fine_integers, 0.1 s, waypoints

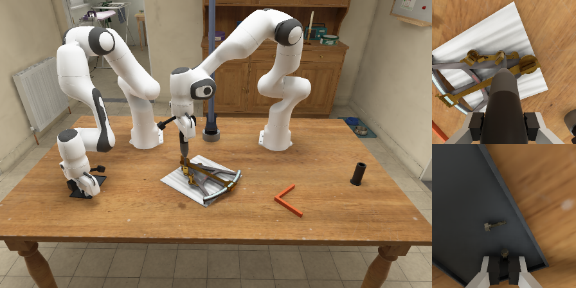R 488 -526 15, 0 0 -100, 58 81 0, 8. L 355 -110 219, 3 0 -100, -91 -42 -3, 37. Camera 1387 28 822, -85 0 -53, -1 100 1
48832,-52616,1507,9573,29881,-48,817,35525,-11018,21930,-26376,16791,-451,3748

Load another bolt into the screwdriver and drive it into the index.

48832,-52633,1561,9647,29816,-62,295,35497,-10918,21545,-26475,16721,-578,2748
